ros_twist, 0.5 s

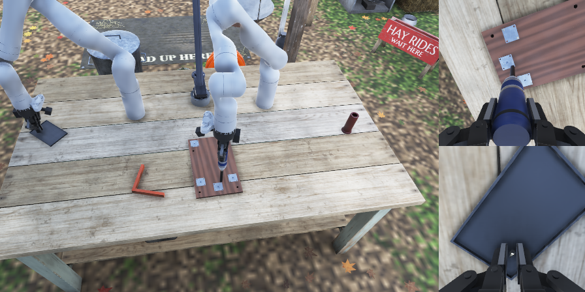R 133 -761 795, 0 -2 -100, 100 -2 0, 11. L 523 27 982, 1 0 -100, -96 29 -1, 34. Camera 1171 -114 1844, -61 12 -78, 15 99 3

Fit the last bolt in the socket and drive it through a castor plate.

right_twist: {linear: {x: -0.007, y: -0.032, z: 0.016}, angular: {x: -0.23, y: 0.02, z: -0.45}}
right_gripper: {position: 0.016}
left_twist: {linear: {x: 0.000, y: 0.000, z: 0.000}, angular: {x: 0.00, y: 0.00, z: 0.00}}
left_gripper: {position: 0.000}
